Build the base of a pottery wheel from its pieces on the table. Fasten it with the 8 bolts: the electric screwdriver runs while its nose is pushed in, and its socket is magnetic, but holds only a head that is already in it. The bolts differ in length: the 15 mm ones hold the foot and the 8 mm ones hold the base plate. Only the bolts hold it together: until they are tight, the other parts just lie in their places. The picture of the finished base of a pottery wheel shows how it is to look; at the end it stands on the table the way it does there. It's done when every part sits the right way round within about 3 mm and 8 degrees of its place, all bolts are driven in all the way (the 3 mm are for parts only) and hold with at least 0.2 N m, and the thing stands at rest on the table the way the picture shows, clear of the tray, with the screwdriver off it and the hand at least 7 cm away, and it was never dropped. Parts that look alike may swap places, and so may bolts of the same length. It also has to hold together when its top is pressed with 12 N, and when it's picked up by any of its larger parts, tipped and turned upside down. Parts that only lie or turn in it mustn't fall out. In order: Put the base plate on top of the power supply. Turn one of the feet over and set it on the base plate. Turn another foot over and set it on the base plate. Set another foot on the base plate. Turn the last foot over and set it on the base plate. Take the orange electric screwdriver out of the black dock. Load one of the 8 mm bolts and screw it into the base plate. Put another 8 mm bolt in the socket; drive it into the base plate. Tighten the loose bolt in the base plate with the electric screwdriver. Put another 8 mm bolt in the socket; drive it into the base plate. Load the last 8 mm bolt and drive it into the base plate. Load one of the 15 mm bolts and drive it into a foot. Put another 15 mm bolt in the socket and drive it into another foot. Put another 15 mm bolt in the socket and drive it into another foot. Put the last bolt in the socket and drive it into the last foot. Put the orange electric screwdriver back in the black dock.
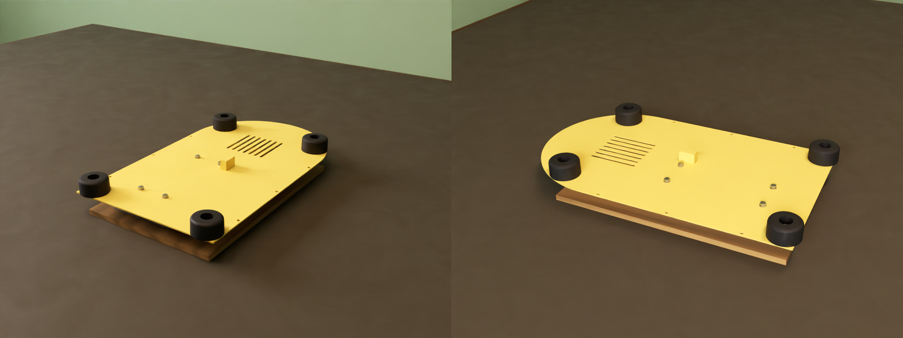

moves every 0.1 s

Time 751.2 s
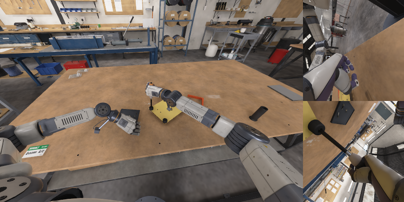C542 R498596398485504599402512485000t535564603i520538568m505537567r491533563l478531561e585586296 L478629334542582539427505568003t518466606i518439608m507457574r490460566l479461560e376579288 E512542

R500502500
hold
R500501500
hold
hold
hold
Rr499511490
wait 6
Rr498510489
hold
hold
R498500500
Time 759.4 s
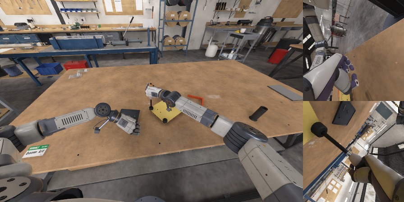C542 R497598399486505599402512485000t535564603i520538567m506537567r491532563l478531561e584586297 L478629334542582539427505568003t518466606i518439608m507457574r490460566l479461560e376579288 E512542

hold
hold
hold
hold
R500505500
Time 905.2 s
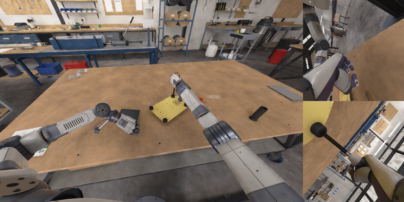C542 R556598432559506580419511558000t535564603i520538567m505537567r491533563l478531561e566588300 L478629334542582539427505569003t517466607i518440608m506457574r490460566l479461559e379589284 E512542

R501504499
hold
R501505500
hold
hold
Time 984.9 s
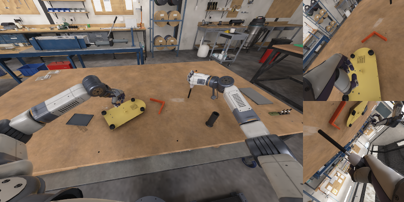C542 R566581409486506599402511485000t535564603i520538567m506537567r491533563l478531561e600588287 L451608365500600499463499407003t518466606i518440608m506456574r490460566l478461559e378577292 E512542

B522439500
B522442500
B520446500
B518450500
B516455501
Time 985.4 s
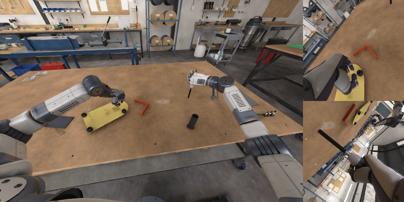C542 R565582409486506599402511485000t535564603i520538567m506537567r491533563l478531561e597588286 L451608365500600499463499407003t518466606i518440608m506456574r490460566l478461559e375577291 E512542

B514460500
Ri502509490 B513467500
Rl500508487 L499500500 B510474500
B507480500
Ri501509490 B504488500
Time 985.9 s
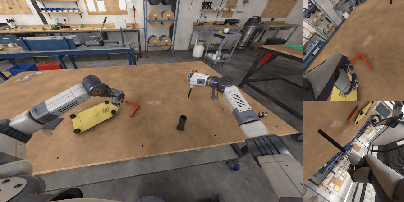C542 R565582409486506599402511485000t535564603i521538567m506537567r491533563l478531561e599588286 L451608365500600499463499407003t518466606i518440608m506456574r490460566l478461559e377577292 E512542

B502495500
hold
Rm499509492
Rr499510489
hold
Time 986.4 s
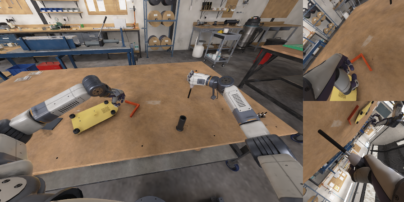C542 R565581409486506599402511485000t535564603i520538567m505537568r491533563l478531561e600588287 L452608365500600499463499407003t518466606i518440608m506456574r490460566l478461559e378577292 E512542

hold
hold
Ri500509490
Rm500509491
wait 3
Rl499508487
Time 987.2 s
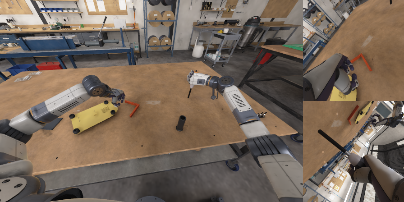C542 R565582409486506599402511485000t535564603i520538568m505537568r491533563l478531561e600588287 L451608365500600499463499407003t518466606i518440608m506456574r490460566l478461559e378577292 E512542

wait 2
R499498499l500508487
R497495496r498510490
R494492490
R490488481499499500500i501509490
R486486473499497500500
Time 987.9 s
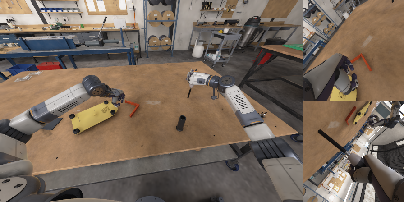C542 R562578404485506599402511485000t535564603i520538568m505537568r490533563l478531561e603589284 L451608365500600499463499407003t518466606i518440608m506456574r490460566l478461559e378577292 E512542

R483486467500495500500
R481487462500492500500e518504481
R479489459499490500500
R477491458499489500500
R477492457499489500500l501508486e513503483
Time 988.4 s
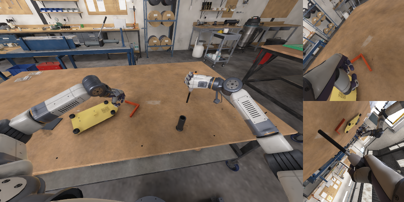C542 R552573385472506596405511471000t535564603i520538568m505537568r490533563l478531561e611591275 L451607365500600499463499407003t518466606i518440608m506456574r490460566l478461559e378577292 E512542

R477493457500488500500r499511490
R477493458500488500500e511502485 L500500500
R478495461500489500500
R480498465499490500500
R484501471499492500500
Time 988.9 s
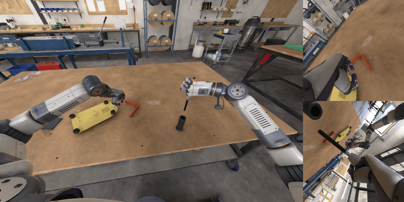C542 R541571365455506589411511455000t535564603i520538568m505537568r491533563l478531561e616593268 L451608365500600499463499407003t518466606i518440608m506456574r490460566l478461559e378577292 E512542

R489504480499494500500
R493506488m500509490
R497507495500498500500
R499506498
Ri502509491
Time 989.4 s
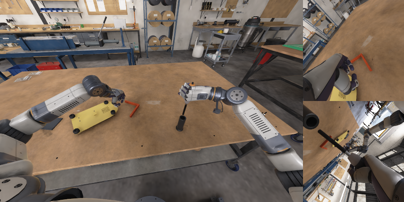C542 R538574360451506587413511451000t535564603i520538567m506537567r491533563l478531561e616596265 L451608365500600499463499407003t518466606i518440608m506456574r490460566l478461559e378577292 E512542

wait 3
Ri501509490
hold
Rl500508487
hold
hold
R500500500i500509490m499509491
R500502499
R500504499
R500507497e503501496
R500510497m500509491
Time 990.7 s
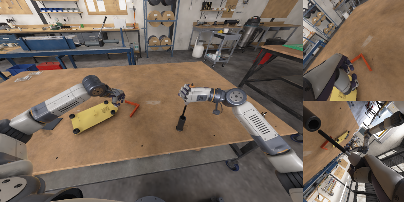C542 R538575360451506587414511451000t535564603i520538568m505537567r491533563l478531561e616596264 L451607365500600499463499407003t518466606i518440608m506456574r490460566l478461559e378577292 E512542

R500511497
R500511498i501509490
R500512499
R500515499
R501519500
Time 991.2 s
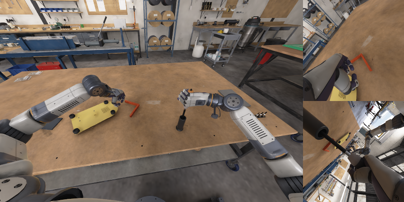C542 R538582359451506587414511451000t535564603i520538568m505537567r491533563l478531561e616599262 L451607365500600499463499407003t518466606i518440608m506456574r490460566l478461559e378577292 E512542

R501524500
R500529500e496511491
R500531500
R500529500
R500527500
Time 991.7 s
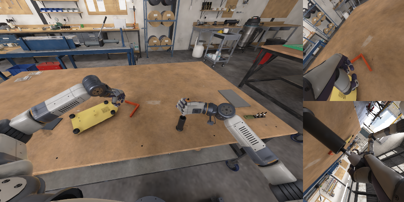C542 R538596359451506587414511451000t535564603i520538568m505537567r491533563l478531561e613606258 L451607365500600499463499407003t518466606i518440608m506456574r490460566l478461559e378577292 E512542

R500522500
R500517500
R499511499e499502498
R499508499
R500506500
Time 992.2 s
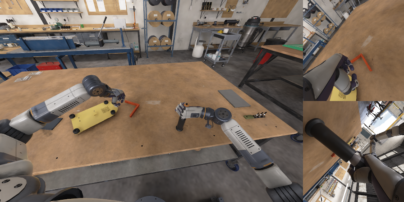C542 R538604359451506587414511451000t535564603i520538568m505537567r491533563l478531561e611609256 L451607365500600499463499407003t518466606i518440608m506456574r490460566l478461559e378577292 E512542

R499504501499500500500
hold
hold
Rr499510489
R498501500
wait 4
Rt499500500i500502499m500503497r499504496l500504495
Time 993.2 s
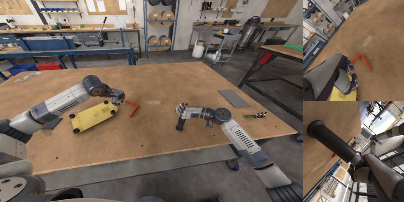C542 R538605359451507587414511450000t535564603i520538568m505537567r491533563l478531561e611609256 L451607365500600499463499407003t518466606i518440608m506456574r490460566l478461559e378577292 E512542

Rt499492508i500497514m500500503r499503499l500504496
R499501500501501501500t497470521i501510543m500509532r499501515l501500504
R499501501t486441522i502542557m499535551r498525548l499508529
Rt482438512i503568542m498567550r496558556l495539545
Rt485458502i500552516r498570539l496569534
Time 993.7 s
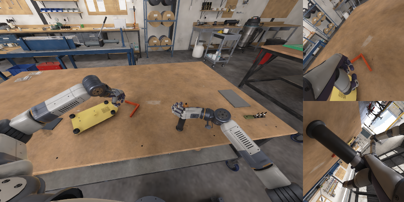C542 R538605359451506587413511451066t521504627i522588628m504582625r488568620l477552603e611609255 L452607365500600499463499407003t518466606i518440608m506456574r490460566l478461559e378577292 E512542

Rt491476496i499528499m500530506r499546512l495564510
Rt496489497i499511497m500513499r501518499l497533496
Rr500509498l500510495
Rl500505497
Rr500506499
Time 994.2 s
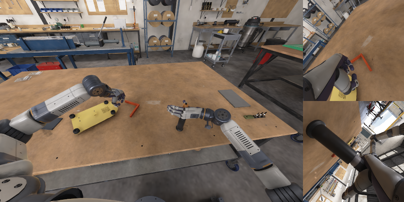C542 R538605359452506587413511451096t515488623i521606624m504606626r488606622l472603603e611610255 L451607365500600499463499407003t518466606i518440608m506456574r490460566l478461559e378577292 E512542

hold
hold
R500500500
R501500498
R504500494
R506500489
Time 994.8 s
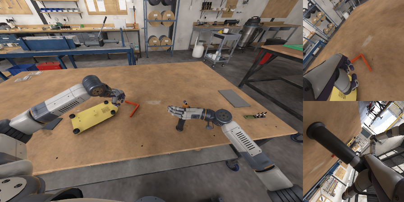C542 R539605357452506587413511451096t515488623i521606624m504606626r488607621l472604602e611610254 L452608365500600499463499407003t518466606i518440608m506456574r490460566l478461559e378577292 E512542

R510501482
R514501475
R518500469e518494469
R520500466
R521499464
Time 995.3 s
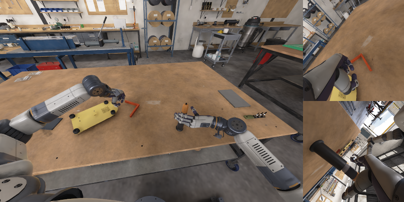C542 R547605343452506587413511451096t515488623i521606624m504606626r488607621l472604602e619608241 L451607365500600499463499407003t518466606i518440608m506456574r490460566l478461559e378577292 E512542

R519500464
R518500465500499500500e505500462
R518500467e497507463
R514500474e494508470
R510501483
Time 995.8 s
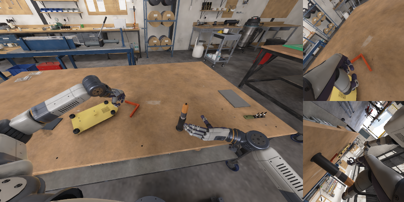C542 R556605328451506587414511451096t515488623i521606624m504606626r488607621l472604602e621608223 L451608365500600499463499407003t518466606i518440608m506456574r490460566l478461559e378577292 E512542

R505501492e498503490
hold
R500500500
hold
hold
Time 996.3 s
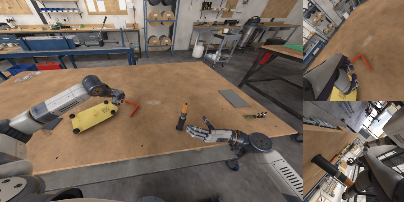C542 R557605327451506587414511451096t515488623i521606624m504606626r488607621l472604602e620608220 L451607365500600499463499407003t518466606i518440608m506456574r490460566l478461559e378577292 E512542

hold
R500500500
hold
hold
hold
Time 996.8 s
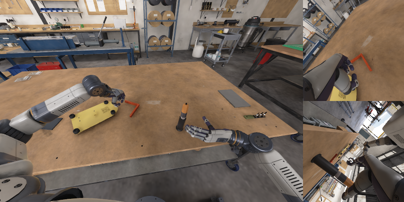C542 R556605327451506587414511451096t515488623i521606624m504606626r488607621l472604602e620608220 L451607365500600499463499407003t518466606i518440608m506456574r490460566l478461559e378577292 E512542

done
